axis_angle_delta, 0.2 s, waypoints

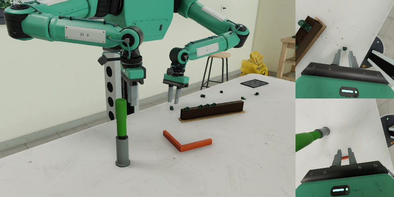R 505 -399 170, -1 1 -100, -93 36 1, 21. L 378 -63 45, 3 -17 -99, -98 -20 0, 25. Base. Camera 1161 -897 500, -70 61 -36, 65 76 0

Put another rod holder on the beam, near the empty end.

right position: 0.0 0.0 0.0
left position: 0.0 0.0 -0.3; rotation: -0.92 0.10 -0.39 0.3
base: 0.0 0.0 0.0
